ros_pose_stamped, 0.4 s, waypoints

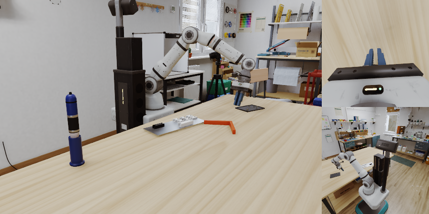R 152 -550 811, -33 8 -94, 22 98 0, 11. Base. Camera -1168 -1083 1147, 75 62 -25, 64 -77 0
pose: {position: {x: 0.1523, y: -0.5498, z: 0.8112}, orientation: {x: -0.106, y: -0.980, z: -0.020, w: 0.169}}
gripper: {position: 0.0111}
base: {forward: 0.0000, left: 0.0000, turn_left: 0.000}

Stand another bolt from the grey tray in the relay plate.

pose: {position: {x: 0.2829, y: -0.6044, z: 0.8053}, orientation: {x: -0.106, y: -0.963, z: -0.025, w: 0.247}}
